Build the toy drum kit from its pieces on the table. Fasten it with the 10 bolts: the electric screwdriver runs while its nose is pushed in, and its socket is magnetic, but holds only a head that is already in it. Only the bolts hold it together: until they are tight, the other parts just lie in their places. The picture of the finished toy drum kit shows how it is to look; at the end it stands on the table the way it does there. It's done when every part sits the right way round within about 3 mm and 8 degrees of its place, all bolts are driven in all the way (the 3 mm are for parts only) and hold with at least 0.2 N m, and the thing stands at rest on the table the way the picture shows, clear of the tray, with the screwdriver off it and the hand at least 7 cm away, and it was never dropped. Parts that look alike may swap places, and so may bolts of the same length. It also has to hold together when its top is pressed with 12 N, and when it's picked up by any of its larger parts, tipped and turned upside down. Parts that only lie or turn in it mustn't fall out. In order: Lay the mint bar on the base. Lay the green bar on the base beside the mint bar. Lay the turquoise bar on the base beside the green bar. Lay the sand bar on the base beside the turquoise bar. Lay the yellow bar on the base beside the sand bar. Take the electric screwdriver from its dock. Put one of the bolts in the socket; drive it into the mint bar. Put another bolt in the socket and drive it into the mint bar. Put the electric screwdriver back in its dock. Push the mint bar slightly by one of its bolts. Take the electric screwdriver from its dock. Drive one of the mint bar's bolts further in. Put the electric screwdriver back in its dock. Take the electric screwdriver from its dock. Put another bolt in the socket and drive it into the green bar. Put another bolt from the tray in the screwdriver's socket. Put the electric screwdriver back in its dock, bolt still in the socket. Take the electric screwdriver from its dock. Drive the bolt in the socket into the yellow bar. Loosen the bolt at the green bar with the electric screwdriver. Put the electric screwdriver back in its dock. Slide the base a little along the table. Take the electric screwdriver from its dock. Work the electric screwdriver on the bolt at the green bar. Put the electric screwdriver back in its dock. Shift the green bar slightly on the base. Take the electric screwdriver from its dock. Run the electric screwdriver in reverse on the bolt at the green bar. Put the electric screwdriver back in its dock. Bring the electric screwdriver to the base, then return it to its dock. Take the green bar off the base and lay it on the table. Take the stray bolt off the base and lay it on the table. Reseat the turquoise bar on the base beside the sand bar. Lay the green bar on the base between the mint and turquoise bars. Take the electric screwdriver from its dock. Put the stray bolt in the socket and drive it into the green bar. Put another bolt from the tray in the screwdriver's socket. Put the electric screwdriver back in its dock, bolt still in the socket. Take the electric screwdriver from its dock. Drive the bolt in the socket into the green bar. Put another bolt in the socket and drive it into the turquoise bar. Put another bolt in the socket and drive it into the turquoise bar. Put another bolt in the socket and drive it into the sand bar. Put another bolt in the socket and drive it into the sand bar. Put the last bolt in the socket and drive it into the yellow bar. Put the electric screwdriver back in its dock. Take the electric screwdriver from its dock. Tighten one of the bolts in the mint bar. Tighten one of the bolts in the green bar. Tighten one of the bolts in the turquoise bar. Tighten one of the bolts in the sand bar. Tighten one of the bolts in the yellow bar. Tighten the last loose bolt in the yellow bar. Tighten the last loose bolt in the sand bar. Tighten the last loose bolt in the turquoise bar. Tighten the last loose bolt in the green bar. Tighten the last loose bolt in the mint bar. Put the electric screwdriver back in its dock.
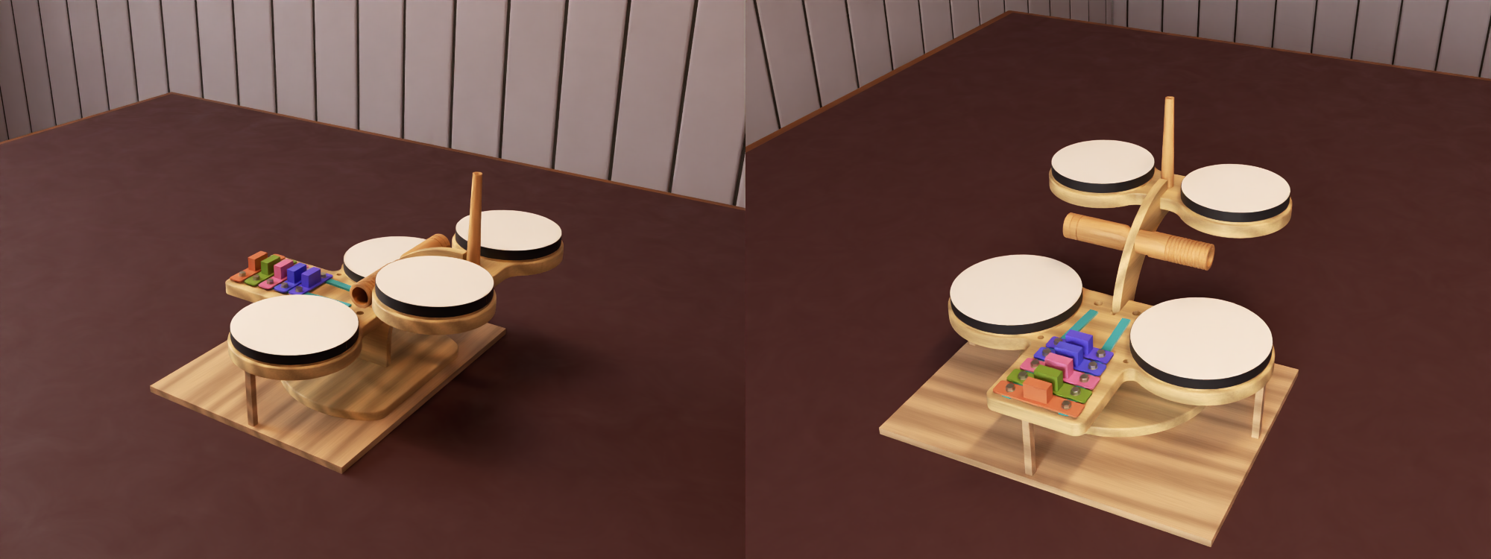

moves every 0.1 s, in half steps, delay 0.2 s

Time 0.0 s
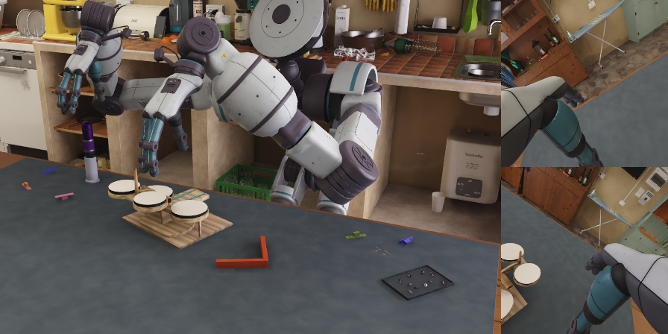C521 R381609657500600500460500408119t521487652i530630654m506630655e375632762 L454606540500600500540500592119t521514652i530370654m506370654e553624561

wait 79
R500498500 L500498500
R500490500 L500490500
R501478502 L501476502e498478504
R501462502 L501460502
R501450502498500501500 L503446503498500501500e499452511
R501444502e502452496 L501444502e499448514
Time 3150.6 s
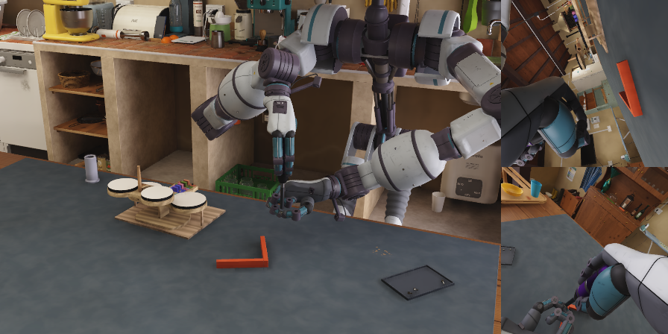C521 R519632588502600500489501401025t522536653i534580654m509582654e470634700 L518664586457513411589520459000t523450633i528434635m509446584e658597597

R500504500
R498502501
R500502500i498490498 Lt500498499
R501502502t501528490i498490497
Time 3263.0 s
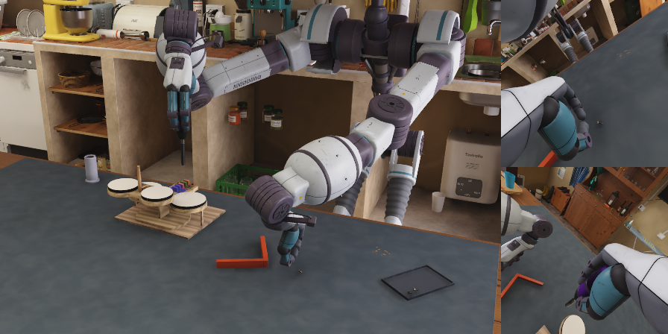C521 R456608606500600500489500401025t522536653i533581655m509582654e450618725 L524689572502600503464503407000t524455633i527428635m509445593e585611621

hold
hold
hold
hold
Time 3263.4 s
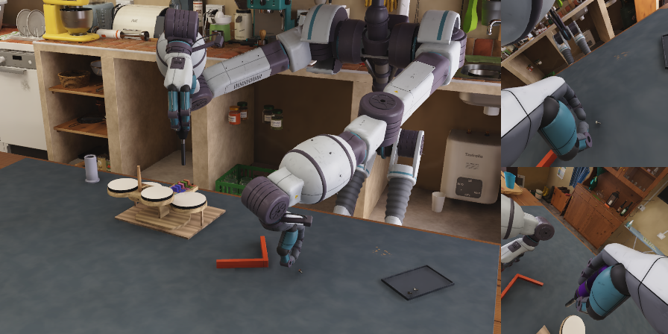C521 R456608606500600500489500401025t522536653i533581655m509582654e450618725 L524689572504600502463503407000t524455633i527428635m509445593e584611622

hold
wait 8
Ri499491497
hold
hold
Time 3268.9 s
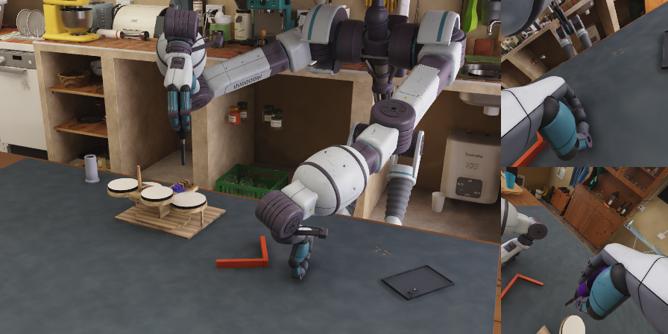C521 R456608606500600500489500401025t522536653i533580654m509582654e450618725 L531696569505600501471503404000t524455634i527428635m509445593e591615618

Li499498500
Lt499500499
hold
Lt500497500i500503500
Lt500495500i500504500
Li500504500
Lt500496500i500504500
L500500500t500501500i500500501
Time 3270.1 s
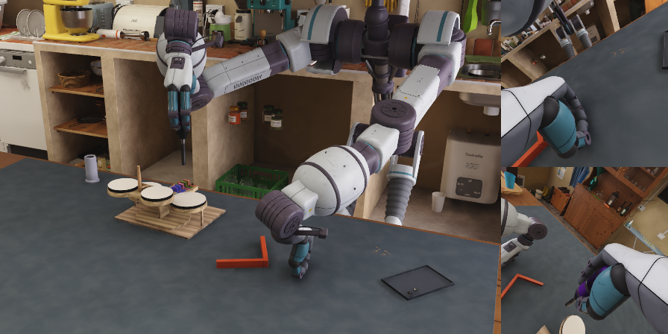C521 R456608606500600500489500401025t522536653i533580654m509582654e450618725 L531696570505600502471503404000t524451633i528433635m509445592e591615618

hold
Lm500500498
hold
hold
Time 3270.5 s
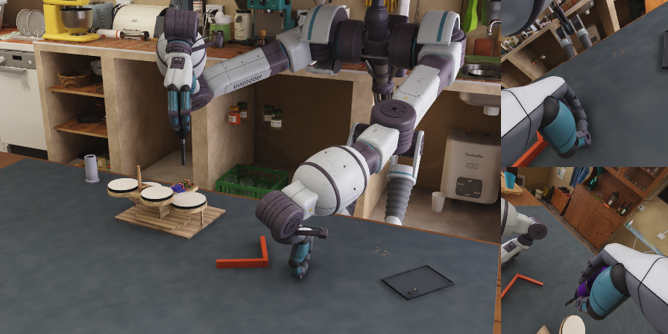C521 R456608606500600500489500401025t522536653i533580654m509582654e450618725 L531696570505600502471503404000t524450633i528433635m509445588e591615618

hold
hold
hold
Lt500499499i500501499
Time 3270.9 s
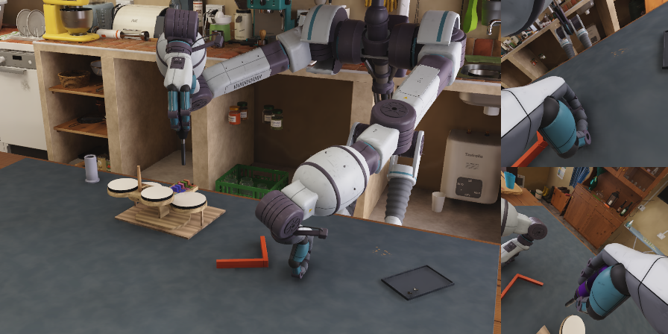C521 R456608606500600500489500401025t522536653i533580654m509582654e450618725 L531696570505600502471503404000t524450633i528434635m509445587e591615618

L500498500m500500499
L500496500m500500498
L500492500
L501490502
L501488502m500500499
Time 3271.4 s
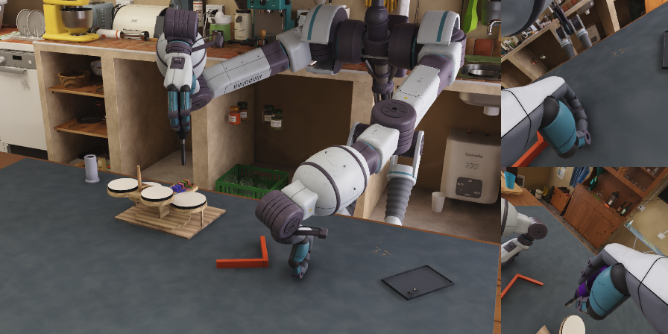C521 R456608606500600500489500401025t522536653i533580654m509582654e450618725 L531696570505600502471503404000t524450632i528434635m509445585e592615617

L502490499
hold
hold
hold
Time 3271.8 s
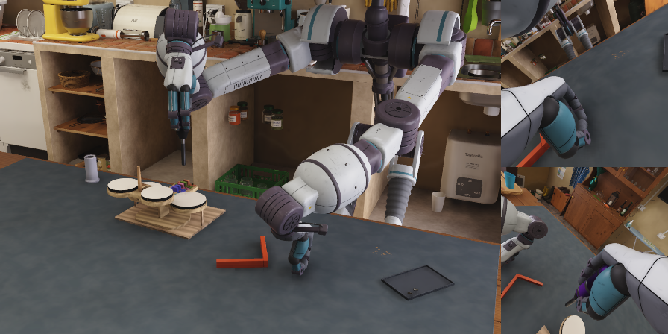C521 R456608606500600500489500401025t522536653i533580654m509582654e450618725 L531694569504600501471503404000t524450632i528434635m509445584e593614616

hold
hold
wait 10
L501498502498498501500
hold
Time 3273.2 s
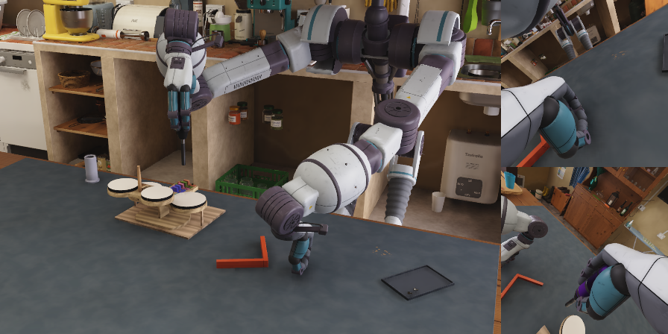C521 R456608606500600500489500401025t522536653i533580654m509582654e450618725 L531694570505600502471503404000t524450632i528434635m509445584e593614616

L502498499501494502500
L498498501501492502500
L500498500500488500500
L500498500500486500500
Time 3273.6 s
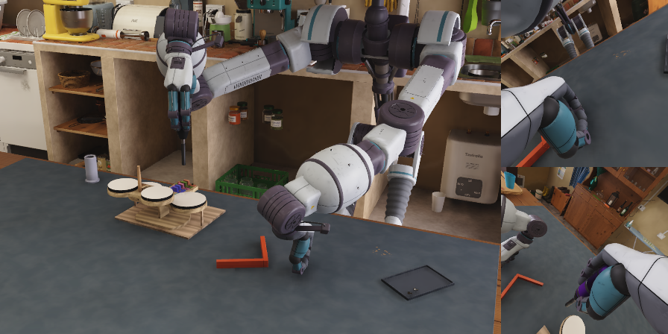C521 R456608606500600500489500401025t522536653i533580654m509582654e450618725 L531693570504600501474502403000t524450632i528434635m509445584e596615615

L502498499501482502500
L503498501499478503500
L503496501499476503500
L503496501499476503500
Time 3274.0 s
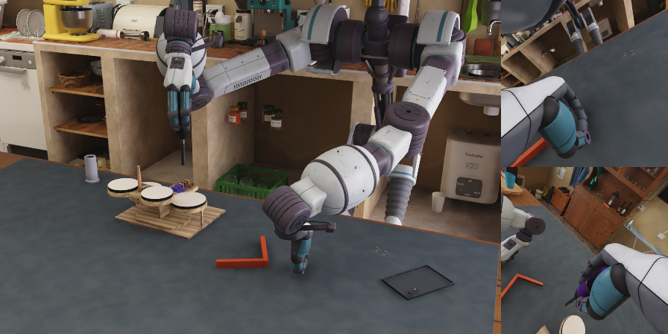C521 R456608606501600500489500401025t522536653i533580654m509582654e450618725 L531693570503600501487502401000t524450632i528434635m509445584e601616613

L500494500501472502500
L500494500500468500500e546504483
L500492500499464503500
L500492500498464504500
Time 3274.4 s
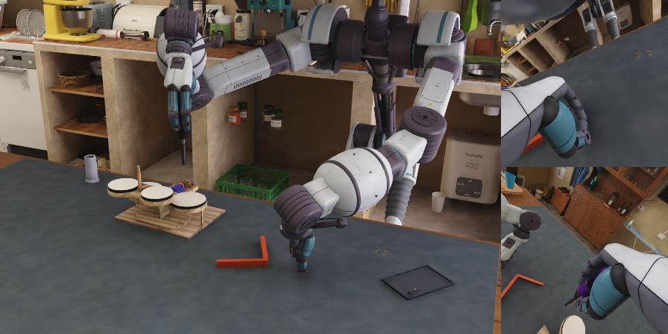C521 R456608606500600500489500401025t522536653i533580654m509582654e450618725 L531692570503600501507501400000t524450632i528434635m509445584e610618609

L503492501497464507500
L502488503498466508500
L503486505497468511500
L499482506495470515500
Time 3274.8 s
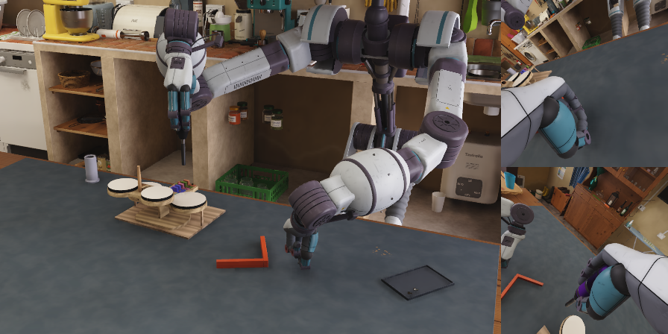C521 R456608606501600500489500401025t522536653i533580654m509582654e450618725 L531690570500600499532500405000t524450632i528434635m509445584e624621606

L500480507493470516500t501499500
L499476510493472519500
L498474513492474521500e585510497
L498472513490476522500
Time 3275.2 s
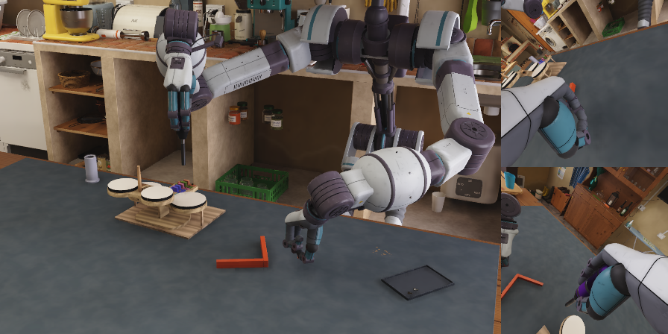C521 R456608606501600500489500401025t522536653i533580654m509582654e450618725 L530685571489599493554500416000t524450632i528434635m509445584e640624604

L496468512487480525500
L498470515485482526500
L496468517484482527500
L497466518483484529500
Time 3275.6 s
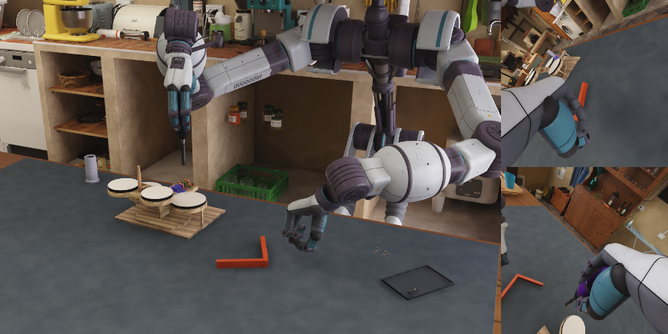C521 R456608606501600500489500401025t522536653i533580654m509582654e450618725 L528679573477596482565501424000t525450633i528434635m509445584e656626604

L495468519481484530500
L494470518480484529500
L493474519477484528500
R501498502 L493478519477484528500t500499500
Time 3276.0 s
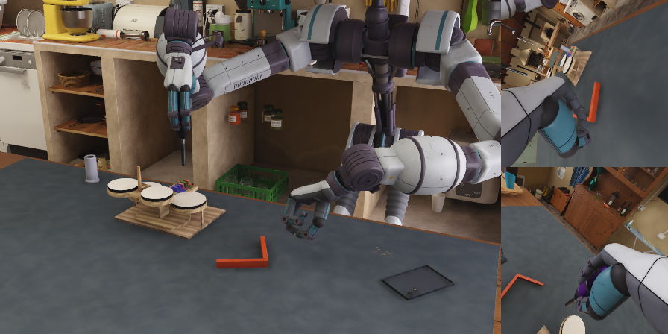C521 R456608606501600500489500401025t522536653i533580654m509582654e450618725 L527672576463586466573505432000t525450633i528434635m509445584e670630607

R513496499 L491480520477484528500
R527494495 L491482520476484526500
R551494487 L491484520474484526500
R573494481 L493488519474484526500
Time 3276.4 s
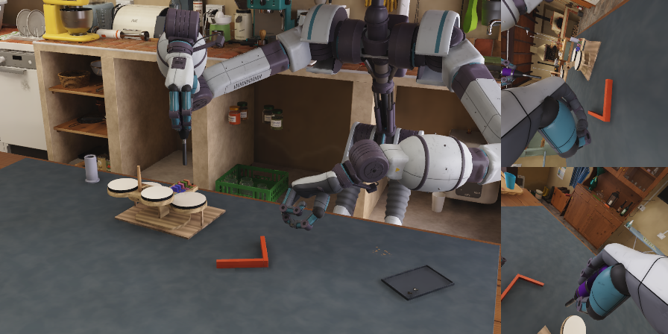C521 R460608605501600500489500401025t521536653i533580654m509582654e450618724 L524667579452569446580510441000t525450633i528434635m509445584e679635611

R590498475 L491492520474486526500
R600502471 L491496520473484524500
R602512472 L490500518472484522500
R604518473 L489502516473484521500
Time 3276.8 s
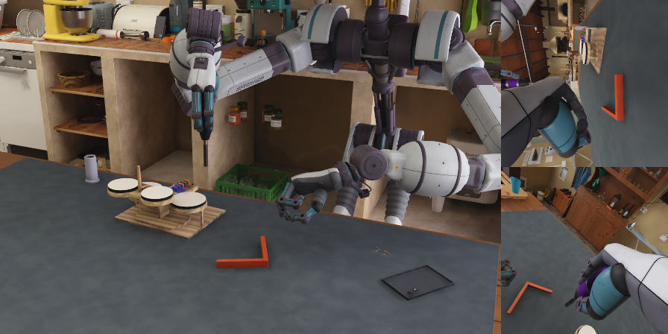C521 R476608601500600500489500401025t521536653i533580654m509582654e454620716 L522664582449552432584513447000t525449633i528434635m509445584e682649621

R601520473 L490502514475484520500
R598520472 L490504514476484518500
R596520473e532510452 L492506510479486515500
R595522474 L494504509482488513500
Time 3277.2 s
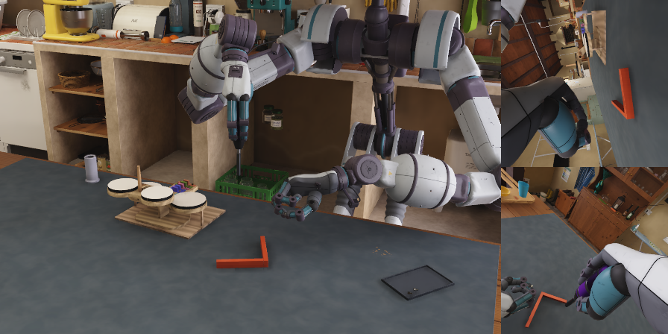C521 R497612595500600500489500401025t521536653i533580654m509582654e461623706 L520663584451533419587517454000t525449633i528434635m509445584e678669637

R583528474 L494504509483490511500
R569536478 L494504509485492509500
R547540485 L495504508488492507500
R530540491 L496504505492494505500
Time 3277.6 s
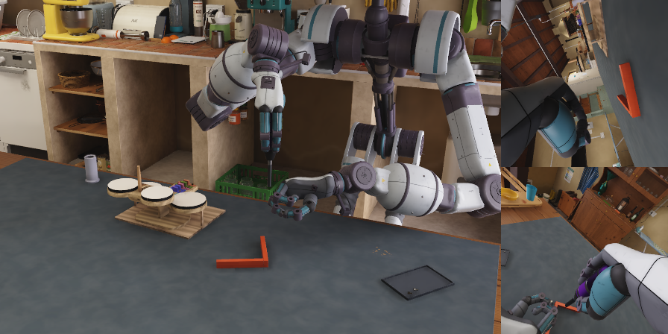C521 R516620589500600500489500401025t521536653i533580654m509582654e467627698 L519664586454518413588520458000t525449633i528434635m509445584e673680651

R518530496 L498502504493494504500
R513520499 L499502503495496503500
hold
L500498500
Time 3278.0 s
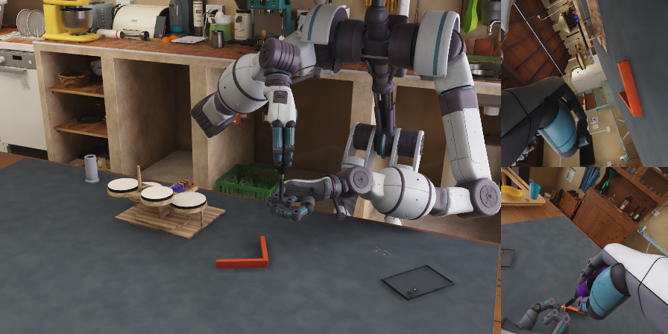C521 R520626588500600500489500401025t521536653i533580654m509582654e470631697 L518664587457514411589520460000t525449633i528434635m509445584e670685658

R500498500
hold
hold
hold
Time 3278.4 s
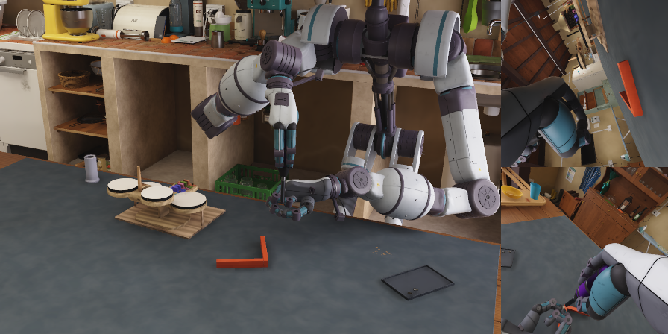C521 R520626588500600500489500401025t521536653i533580654m509582654e470631697 L518664586457513411589520460000t525449633i528434635m509445584e670686659

hold
Lt499499500
hold
Lt499499499
Li500502500
hold
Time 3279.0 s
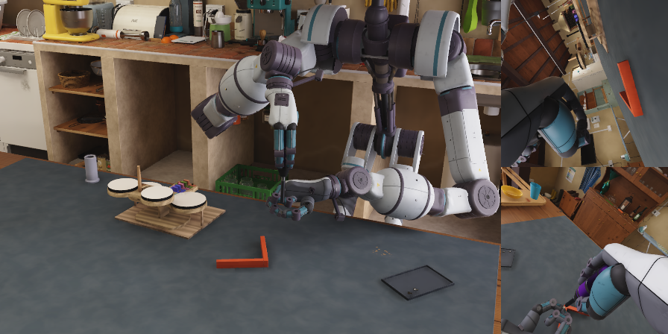C521 R520626588500600500489500401025t521536653i533580654m509582654e470631697 L518664587457513411589520460000t524449633i528434635m509445584e670686659

hold
Lt501498500
Lt501498499
hold
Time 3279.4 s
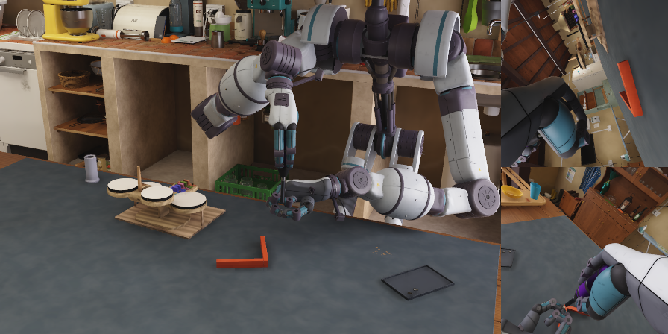C521 R520626588500600500489500401025t521536653i533580654m509582654e470631697 L518664587457513411589520460000t523450633i528435635m509445584e670686659

R500500500
R500508500
R500516500
R498524501
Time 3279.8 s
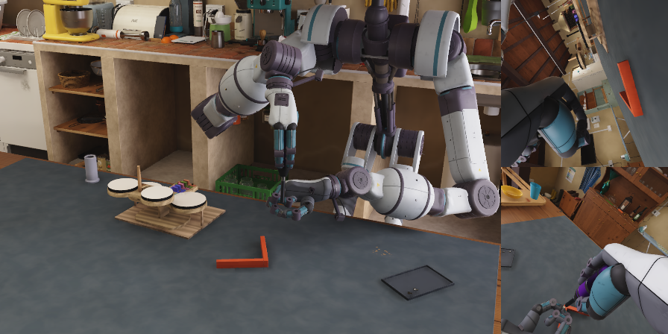C521 R520627588500600500489500401025t521536653i533580654m509582654e470632698 L518664587457513411589520460000t524450633i528435635m509445584e670686659

R498524501
R498518501t502527491
R500510500
R502506499
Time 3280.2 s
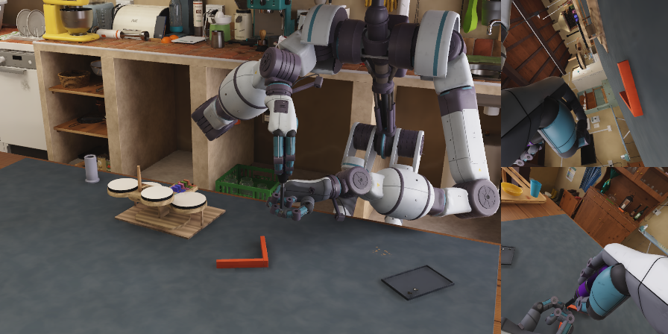C521 R520632588500600500489500401025t521536653i533580654m509582654e470634700 L518664587457513411589520460000t524450633i528435635m509445584e670686659

R502504499
R501502497
hold
R500500500
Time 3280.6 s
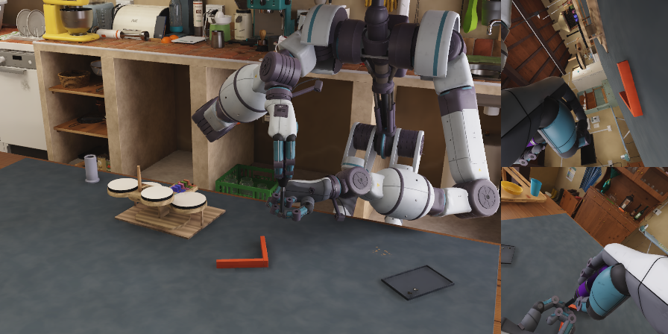C521 R520633588500600500489500401024t522536653i533580654m509582654e470635700 L518664587457513411589520460000t524450633i528434635m509445584e670686659

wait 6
Lt500496498i501503498m500500499
Lm500500498
hold
Li500503499
hold
hold
Lt499496498
hold
